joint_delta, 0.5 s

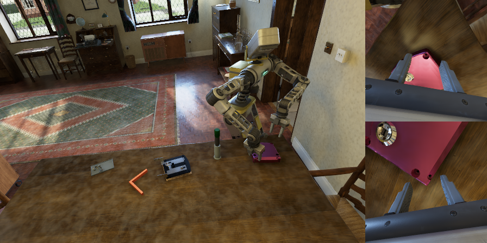R joints 15 100 -54 108 -74 47 -81, 280 -439 58, 3 24 -97, 99 -15 -1, 55. L joints 71 -12 -94 81 -107 74 -8, 307 -197 89, -4 -23 -97, 98 -22 1, 55. Torso joints 413. Base. Camera 616 -1348 987, -59 58 -57, 75 65 -11

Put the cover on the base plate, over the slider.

R500500499499501500498500 L462444473404487465472500 B500500500
